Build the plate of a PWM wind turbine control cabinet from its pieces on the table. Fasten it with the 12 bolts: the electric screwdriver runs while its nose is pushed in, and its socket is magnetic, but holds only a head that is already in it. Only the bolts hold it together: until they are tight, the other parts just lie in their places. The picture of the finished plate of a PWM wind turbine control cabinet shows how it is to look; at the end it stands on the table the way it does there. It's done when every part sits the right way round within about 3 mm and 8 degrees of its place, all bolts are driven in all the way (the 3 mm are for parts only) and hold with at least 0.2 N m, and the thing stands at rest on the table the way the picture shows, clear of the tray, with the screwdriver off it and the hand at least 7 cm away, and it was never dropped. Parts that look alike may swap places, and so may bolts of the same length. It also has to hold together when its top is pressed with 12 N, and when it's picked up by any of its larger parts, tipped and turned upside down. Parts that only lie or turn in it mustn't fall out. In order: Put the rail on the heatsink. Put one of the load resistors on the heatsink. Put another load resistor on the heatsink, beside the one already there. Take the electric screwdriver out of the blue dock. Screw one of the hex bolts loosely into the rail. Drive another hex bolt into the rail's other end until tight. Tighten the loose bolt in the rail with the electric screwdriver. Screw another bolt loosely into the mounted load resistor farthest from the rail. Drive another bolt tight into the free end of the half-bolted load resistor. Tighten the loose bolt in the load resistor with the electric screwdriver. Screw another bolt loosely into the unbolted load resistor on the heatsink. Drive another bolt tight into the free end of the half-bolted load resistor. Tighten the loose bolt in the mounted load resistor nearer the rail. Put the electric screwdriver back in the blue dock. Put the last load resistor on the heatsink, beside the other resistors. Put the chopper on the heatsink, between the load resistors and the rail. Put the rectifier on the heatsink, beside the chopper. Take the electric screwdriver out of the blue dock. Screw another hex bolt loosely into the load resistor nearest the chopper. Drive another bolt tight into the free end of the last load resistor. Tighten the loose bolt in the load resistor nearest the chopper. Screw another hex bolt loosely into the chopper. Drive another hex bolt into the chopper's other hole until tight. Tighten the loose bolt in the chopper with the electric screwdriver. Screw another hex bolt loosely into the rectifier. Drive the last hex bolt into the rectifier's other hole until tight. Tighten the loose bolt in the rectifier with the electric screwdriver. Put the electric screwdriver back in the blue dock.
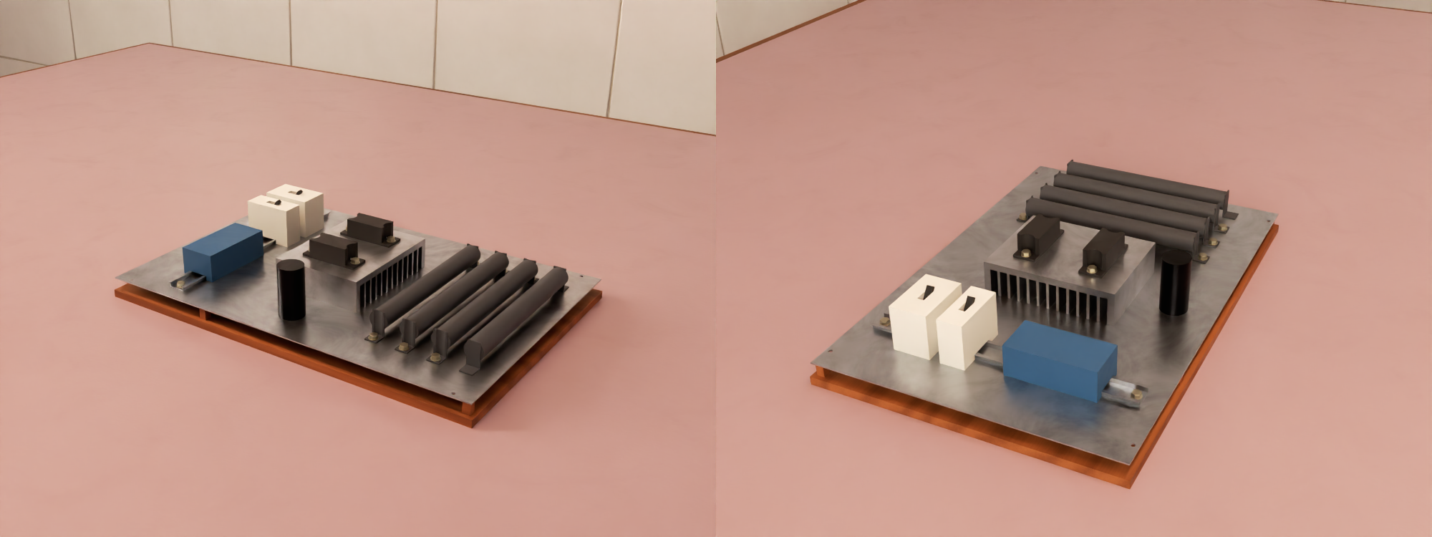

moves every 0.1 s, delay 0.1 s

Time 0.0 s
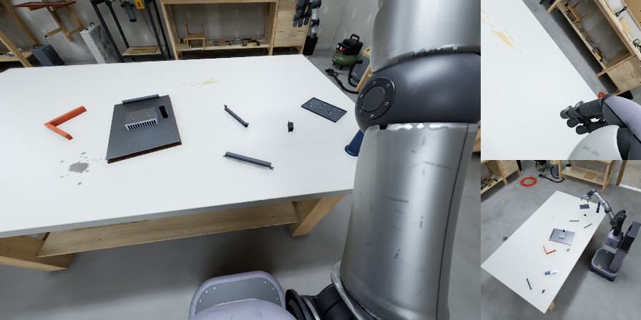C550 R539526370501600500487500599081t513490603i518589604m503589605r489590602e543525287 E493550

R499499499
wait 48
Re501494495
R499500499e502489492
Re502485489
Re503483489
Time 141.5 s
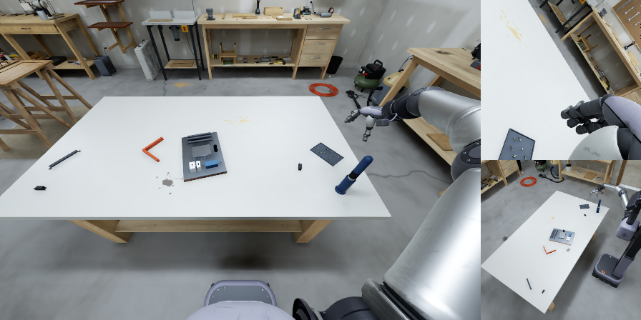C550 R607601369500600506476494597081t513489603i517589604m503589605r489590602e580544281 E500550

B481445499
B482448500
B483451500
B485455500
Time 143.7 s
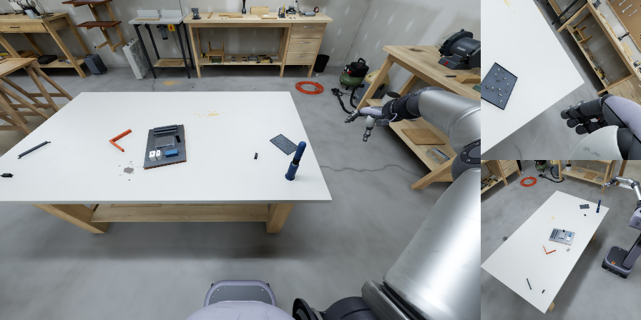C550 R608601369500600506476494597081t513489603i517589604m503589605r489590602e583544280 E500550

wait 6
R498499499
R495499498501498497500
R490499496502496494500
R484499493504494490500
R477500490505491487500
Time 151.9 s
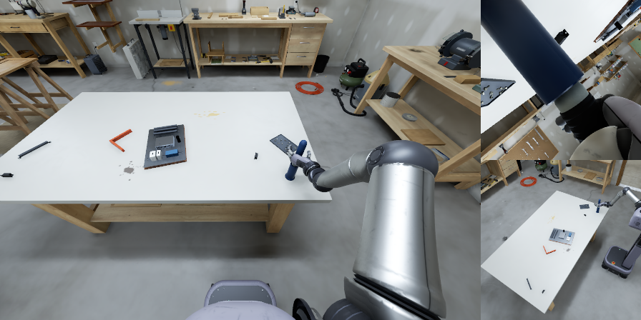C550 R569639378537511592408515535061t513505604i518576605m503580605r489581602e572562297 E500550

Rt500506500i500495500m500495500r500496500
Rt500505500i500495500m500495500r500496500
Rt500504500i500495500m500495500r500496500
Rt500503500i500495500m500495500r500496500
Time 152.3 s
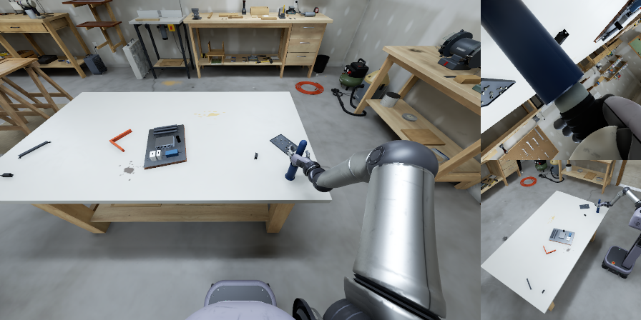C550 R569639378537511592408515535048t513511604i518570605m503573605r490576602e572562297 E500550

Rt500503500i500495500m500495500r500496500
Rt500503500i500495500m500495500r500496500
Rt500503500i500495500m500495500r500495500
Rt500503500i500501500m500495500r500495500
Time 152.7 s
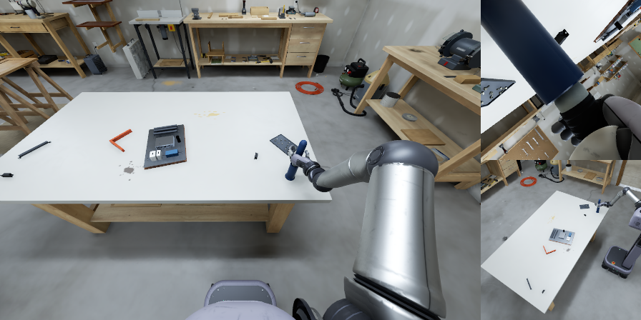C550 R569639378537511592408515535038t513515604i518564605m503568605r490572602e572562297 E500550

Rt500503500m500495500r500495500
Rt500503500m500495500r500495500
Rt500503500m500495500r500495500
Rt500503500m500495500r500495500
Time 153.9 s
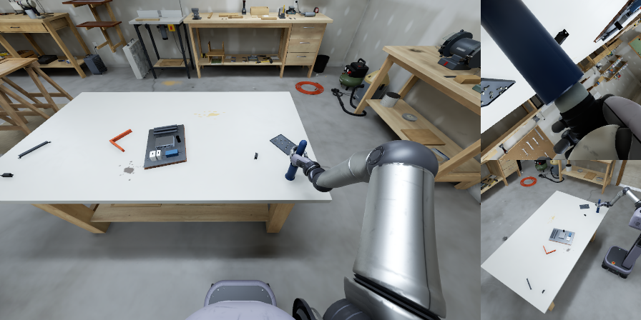C550 R569639378537511592408515535020t513525604i518566605m504549605r490552603e572562297 E500550

Rt500504500m500495500r500494500
Rt500504500m500495500r500494500
Rt500504500m500496500r500495499
Rt500504500
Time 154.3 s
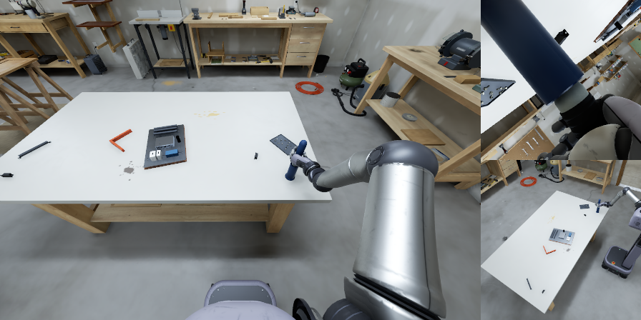C550 R569639378537511592408515535013t513529604i518566605m504544606r490545603e572562297 E500550

Rt500504500
Rt500504500r500499500
Rt500504500
Rt500502500i500499500r500504500
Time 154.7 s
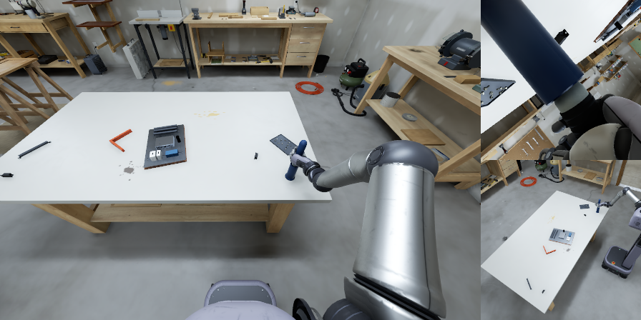C550 R569639378537511592408515535008t513533604i518566605m504542605r490542602e572562297 E500550

Rt500507497i500495499m500497498r500506500
Rt502517492i500488498m500494497
Rt504527484i499483496m501491495
Rt503525484i499485496m501491495
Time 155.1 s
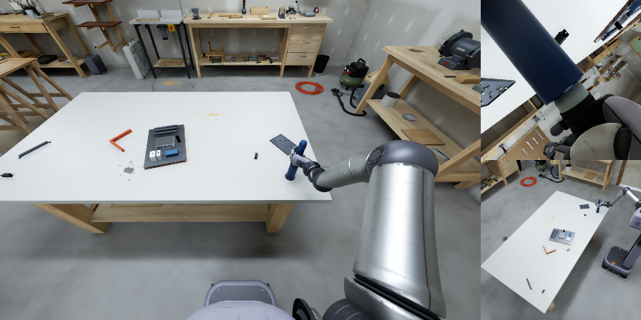C550 R569639378537511592408515535000t514544601i518558604m503539604r490548602e572562297 E500550

Rt502516489i500488496m500493496r500499500
Rt501512492i500488497
hold
Rt501512492m500498500r500499500
Rt501513491i499488496r500499500
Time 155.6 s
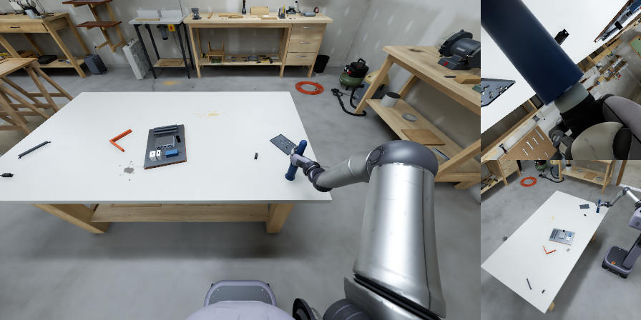C550 R569639378537511592408515535000t515552597i518556604m504533601r490547602e572562297 E500550

R501502502m500497499
R501504502t502513491i499487496r500499500
R501505502r500499500
R501507502
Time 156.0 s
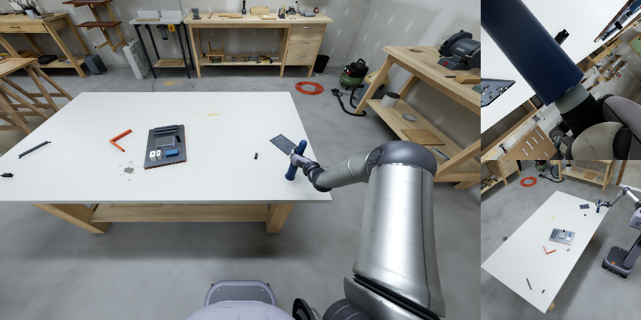C550 R569639378537511592408515535000t515552597i517556604m504532601r490546602e572562297 E500550

R501508502t502514491
R501509502
Ri500486495
Rt503514490r500499500
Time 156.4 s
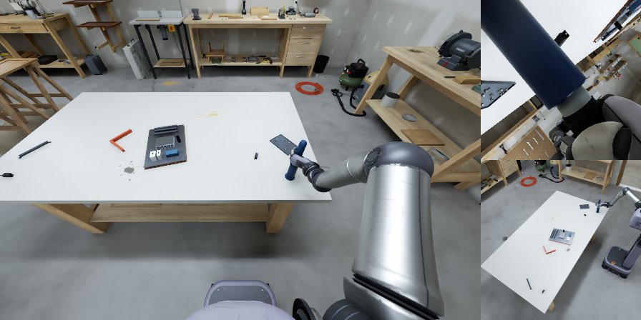C550 R569640378537511592408514535000t514552597i517556604m504532601r490545602e572563298 E500550

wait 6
Rm500498499
R501504502t501507496i500493499m500499500
R502501501t500499500i500501500m500501500
R502498501t500498500i500502500m500502500r500502500
R501496501t500497500i500502500m500503500r500504500
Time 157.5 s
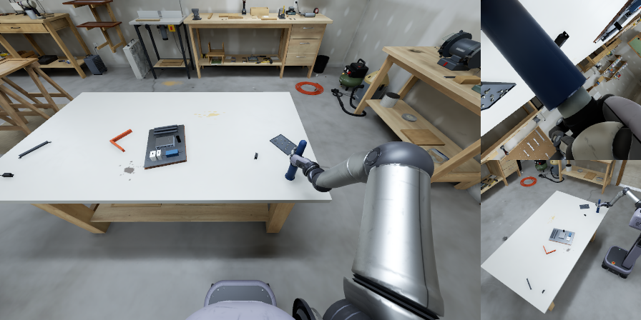C550 R569640378537512592407514535000t515552598i518557605m504533602r490544602e572563298 E500550

R501495501t499496500i500503500m500504500r500505500
R501496500t498482505i500509501m500516503r500508500
R499497496t498473507i500521501m500530506r500516500
R497497491t498461507i500528499m500532504r500520501
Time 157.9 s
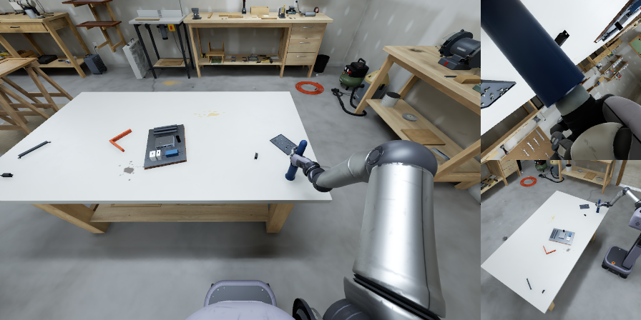C550 R569640377537511592408515535000t515547598i518562605m504537601r490550602e572562296 E500550

R495498488t499464504i500519499m500534501r500524501
R495498489t499467501m499525500r500523501
R496499493t500478499i500503499m499521499r500518499
R498499498t500485498r500512499
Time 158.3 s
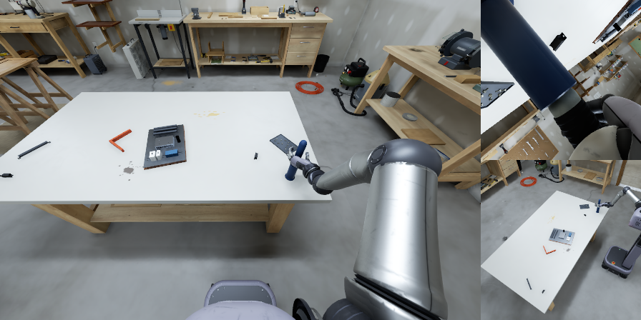C550 R568639374537511592408515535065t513505605i518587605m504577606r489576603e572560296 E500550

R501500502t500492498r500508499
R502500505i500501500
R503499507m500501500
R503499509
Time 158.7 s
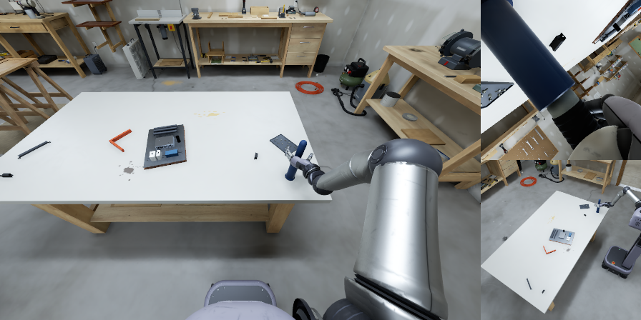C550 R568639375537511592408515535081t513490603i518589604m503589605r489589602e572560296 E500550

R502498509
R501499506
hold
hold
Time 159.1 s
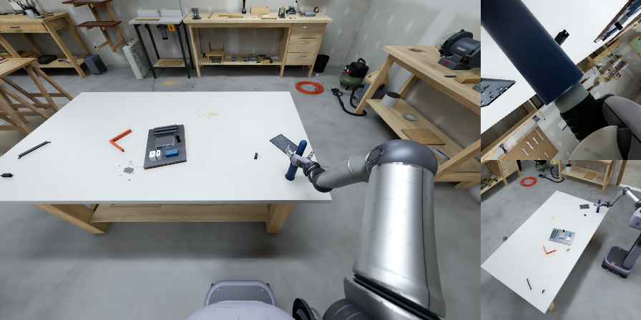C550 R569639377537511592408515535081t513489603i518589604m503589605r489590602e572561297 E500550

hold
Rt500502501i500498501m500499500r500499500
Rt500510501i500492501m500495500r500495500
Ri500493501
Ri500498500m500495500r500496500
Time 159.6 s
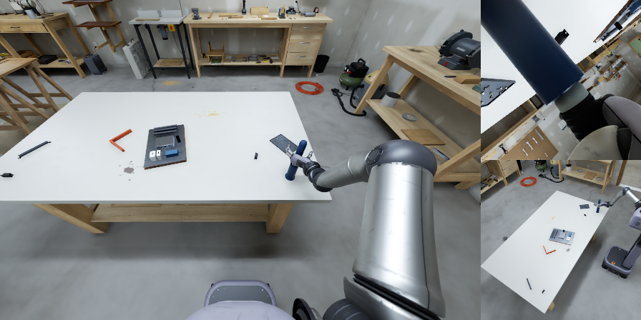C550 R569639377537511592408515535078t513495604i518584606m503587605r489587602e572562297 E500550

Rt500505500i500505498m500495500r500496500
R501499502t500506500m500495500r500496500
Rt500507500m500495500r500496500
Rt500506500m500495500r500496500
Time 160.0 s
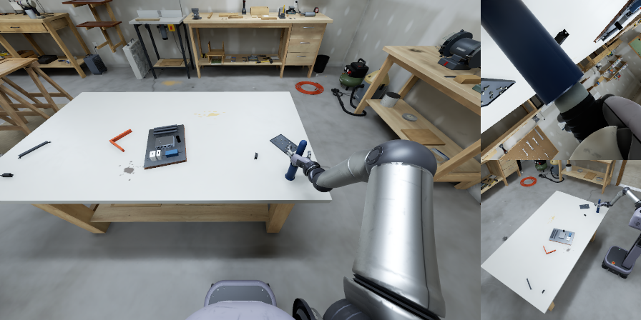C550 R569639378537511592408515535067t513503604i517583606m503581605r490582602e572562297 E500550

Rt500506500m500495500r500496500
Rt500506500m500495500r500496500
Rt500505500m500495500r500496500
Rt500505500m500495500r500496500
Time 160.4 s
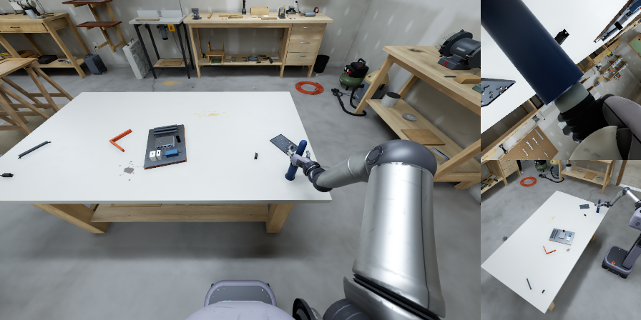C550 R569639378537511592408515535057t513510604i517584606m503575605r490577602e572562297 E500550

Rm500495500r500496500
Rt500503500m500495500r500495500
Rt500503500m500495500r500495500
Rm500495500r500495500
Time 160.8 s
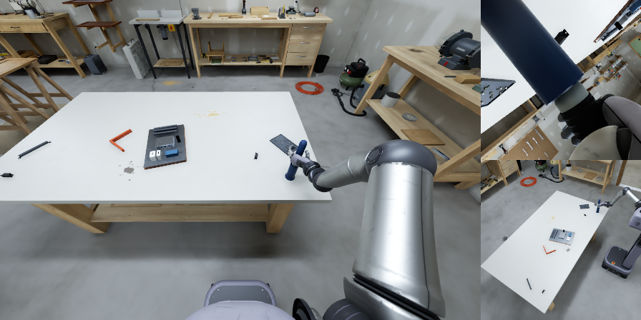C550 R569639378537511592408515535050t513514604i517584606m503569605r490572602e572562297 E500550

Rt500502500m500495500r500495500
Rt500502500m500495500r500495500
Rt500503500m500495500r500495500
Rm500495500r500495500
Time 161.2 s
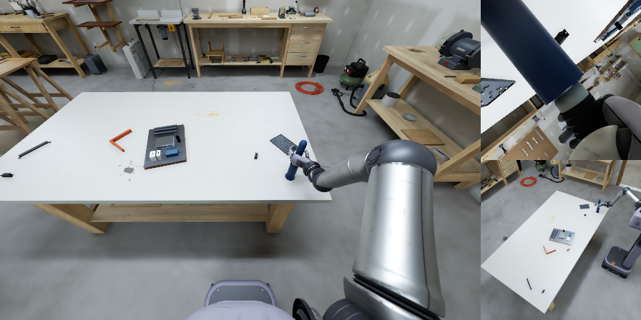C550 R569639378537511592408515535045t513516604i517584606m503563605r490566602e572562297 E500550

Rt500502500m500495500r500495500
Rt500502500m500495500r500495500
Rt500502500m500495500r500494500
Rt500503500m500495500r500495500
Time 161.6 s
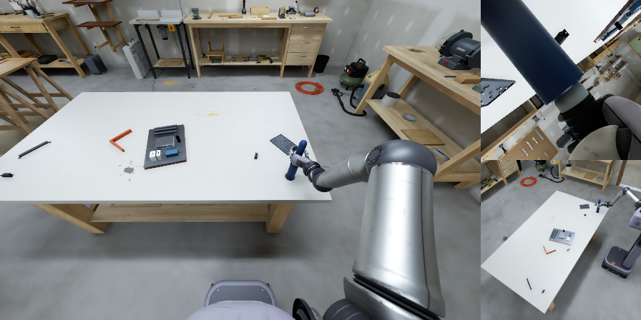C550 R569639378537511592408515535039t513519604i517584606m503557605r490560602e572562297 E500550

Rm500495500r500494500
Rt500503500m500495500r500494500
Rt500503500m500495500r500494500
Rt500503500m500495500r500494500
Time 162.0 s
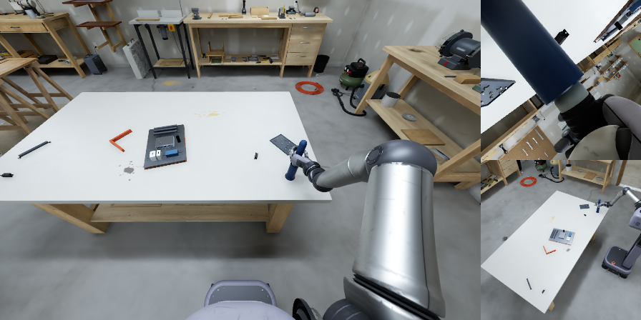C550 R569639378537511592408515535034t513521604i517584606m504551605r490553602e572562297 E500550

Rt500503500m500495500r500494500
Rt500503500m500495500r500494500
Rt500503500m500495500r500494500
Rt500503500m500496500
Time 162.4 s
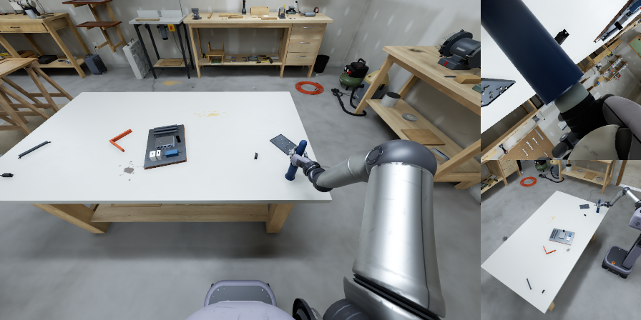C550 R569639378537511592408515535027t513525604i517584606m503545605r490546603e572562297 E500550

Rt500503500
Rt500503500
Rt500504500
hold
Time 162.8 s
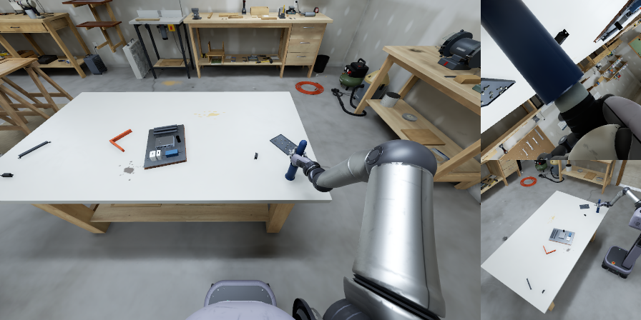C550 R569639378537511592408515535022t513528604i517585606m504542605r490542603e572562297 E500550

Rt499504500
Rt499504500
Rt500504500
Rt500504500
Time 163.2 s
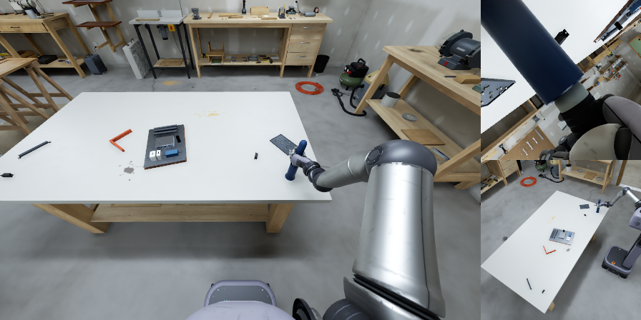C550 R569639378537511592408515535018t512533604i517585606m504542605r490542603e572562297 E500550

Rt500502500r500504500
Rt501508497i500497501m500497499r500516500
Rt502519490i500489502m500493496
Rt504528483i500482503m501490494
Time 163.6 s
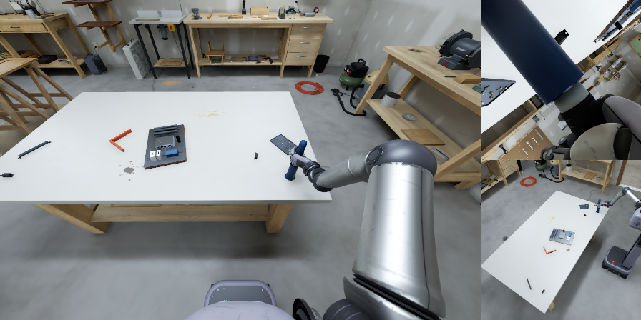C550 R569639378537511592408515535013t513537604i517584606m503541605r490551603e572562297 E500550

Ri500483502
Rt502512492i500488501
Rt500501501i500492500
Rt499499502
Rt500501500m500499500
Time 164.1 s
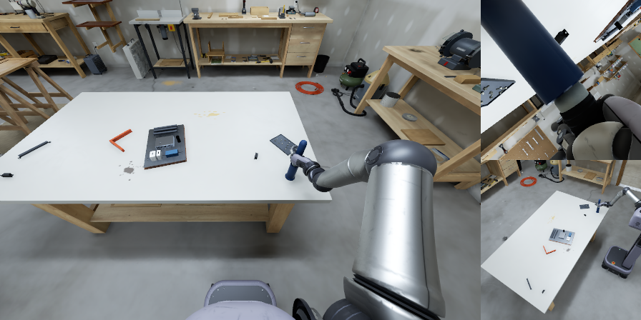C550 R569639378537511592408515535000t515557593i517567608m504532600r490558603e572562297 E500550

R501500502t501505497i500498499r500499500
R501503502i500499500
R501504502e503505500
R500506502t501511497i500490496m500496499r500491500
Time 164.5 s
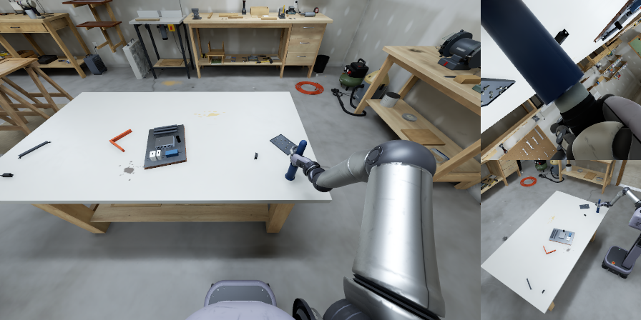C550 R569639378537510592408515535000t515557593i517567608m504532600r490558603e572562297 E500550

R501507502r500491500
R500508502r500492499
R500509502t503516490i500499499
Rt503519488i500501500
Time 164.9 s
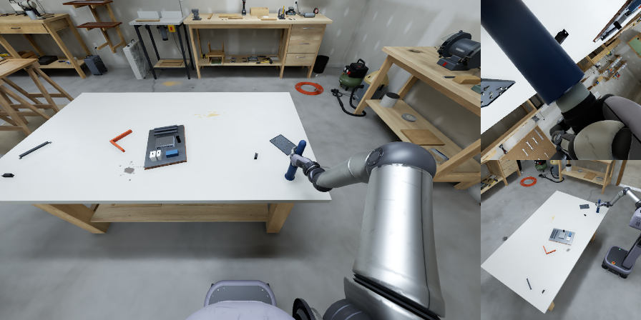C550 R569640379537511592407514535000t514553599i517559605m504532602r490549602e573563298 E500550

Ri500495499r500499500
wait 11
R500507502
R500505502
R500502502502501498500
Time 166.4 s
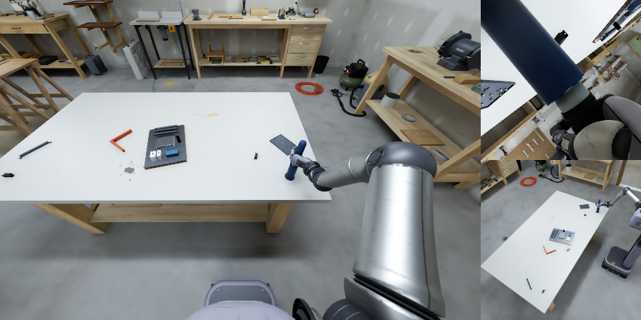C550 R569640379536512592407514534000t514554598i518560605m504532602r490548602e573563298 E500550

R500498501502501497500
R500494501503501497500
R500490500503501497500
R500486500503500497500
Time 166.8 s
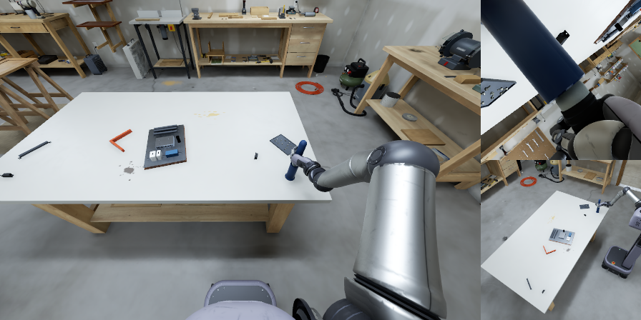C550 R569639377537511592408516535000t515554598i518560605m504532602r490548602e572562296 E500550

R500479500
R499473499
R499468498
R498465498
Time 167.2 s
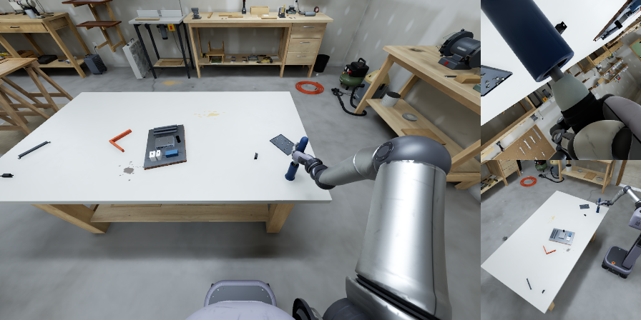C550 R569633377537508593408517535000t515554598i518560605m504532602r490548602e572558295 E500550

R498464498
R498464499e502474485
R499464499
R499465500
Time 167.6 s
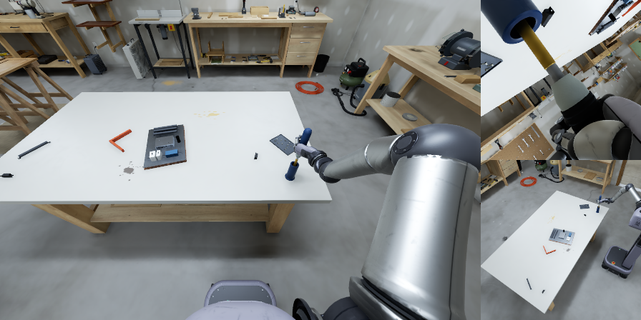C550 R569622377537508593408517535000t515554598i518560605m504532602r490548602e572549291 E500550

R499466500
R499470499
R499476499
R499484499
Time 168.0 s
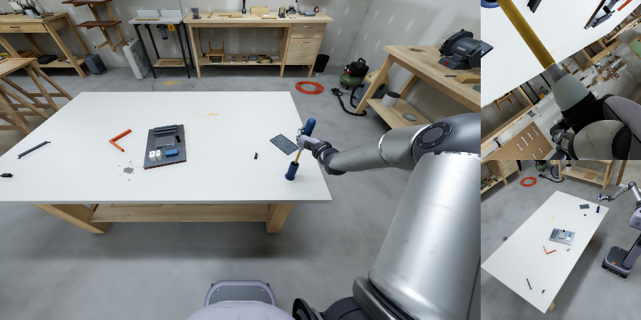C550 R569612377537508593408517535000t515554598i518560605m504532602r490548602e572542287 E500550

R499490499
R499493499
R499491499
R499486498
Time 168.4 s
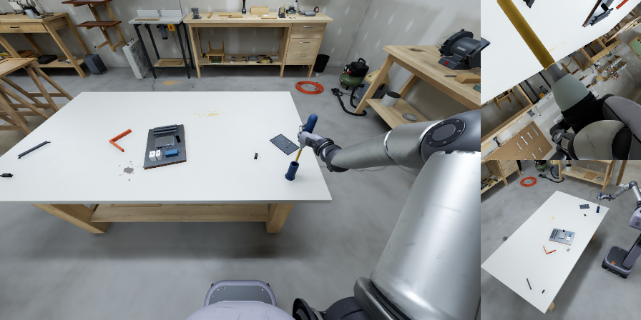C550 R569609377537508593408517535000t515554598i518560605m504532602r490548602e572539285 E500550

R499482498
R499479498
R499482498
R499487498
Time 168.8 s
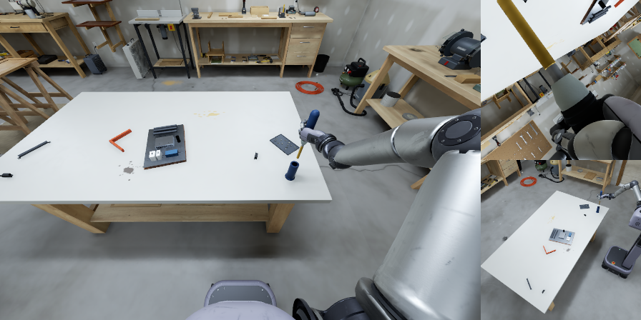C550 R569604377537507593408517535000t515554598i518560605m504532602r490548602e572536283 E500550

Rt502518488
hold
hold
Rt502517489
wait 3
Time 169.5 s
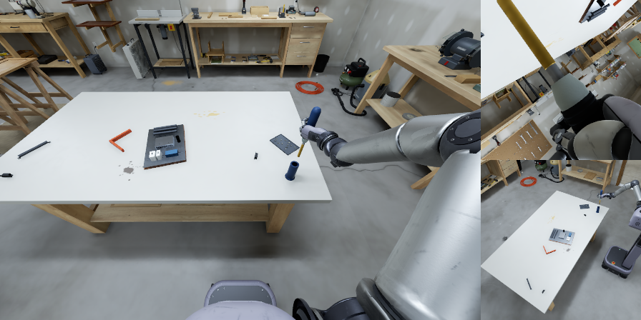C550 R569602377537507593408517535000t514554598i518560605m504532602r490548602e571534281 E500550

B502501500
B510503500
B522506500
B535509500
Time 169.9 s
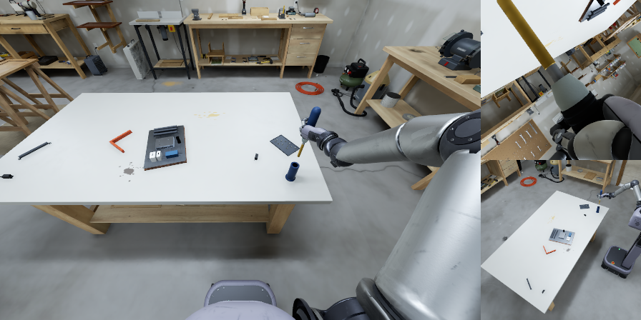C550 R569601377537507593408517535000t514554598i518560605m504532602r490548602e571534282 E500550

B546512499
B553514499
B558515500
B560516500
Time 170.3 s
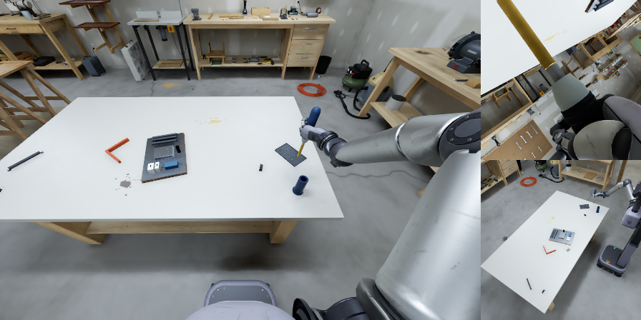C550 R569602377537507593408517535000t514554598i518560605m504532602r490548602e572534278 E500550

B558515499
B553514499
B546512500
Rt502517490 B536510500
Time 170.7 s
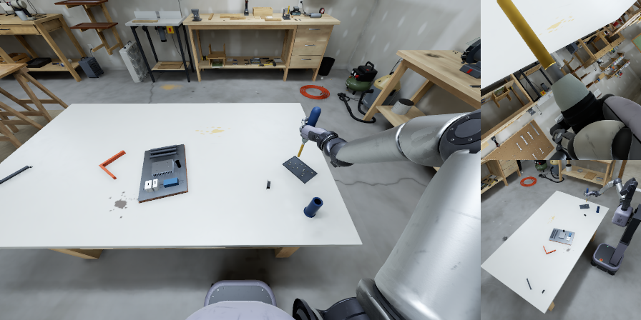C550 R569602377537508593408518535000t514554598i518560605m504532602r490548602e572534278 E500550

B524506500
Rt502517489 B511503500
Rt502519487
hold
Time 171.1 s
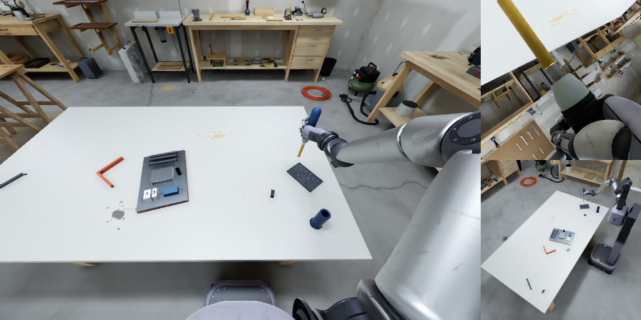C550 R569602376537508593408518535000t514553599i518560605m504533602r490548602e572534279 E500550

Rt502517489
Rm501495497
hold
hold
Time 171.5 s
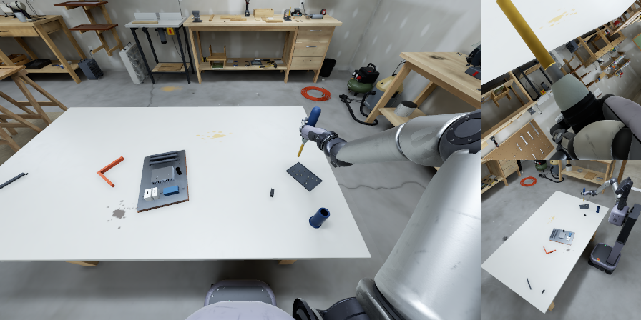C550 R569602377537508593408517535000t514554598i518560605m504532602r490548602e571534281 E500550

hold
hold
hold
hold
hold
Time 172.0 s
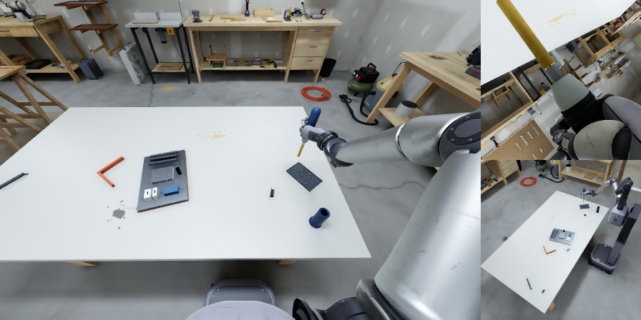C550 R569602377537507593408517535000t514554598i518560605m504532601r490548602e571534281 E500550

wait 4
R499499498
R501502496497498499500
R503506492495496498500
R506511487491492496500
R510517482488489495500
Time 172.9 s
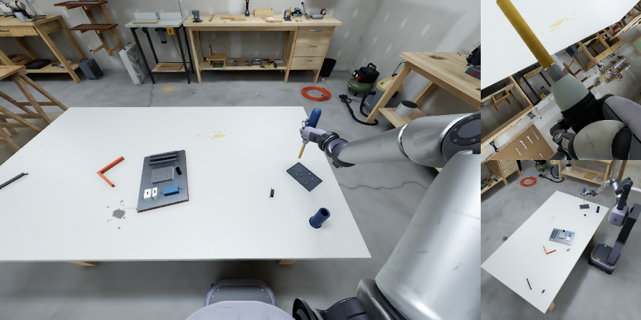C550 R570603376535510593407520532000t514554598i518560605m504532601r490548602e572534281 E500550

R513522478485486493500
R515525476483485492500
R516527476482484492500
R516527476482484491500
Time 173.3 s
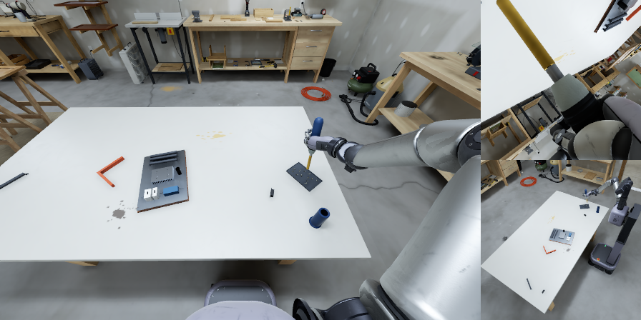C550 R573611370522522595406530514000t514554598i518560605m504532601r490548602e575535279 E500550

R515527476481484491500
R515527476481484491500
R514527476481484492500
R513527477482484492500t502516490
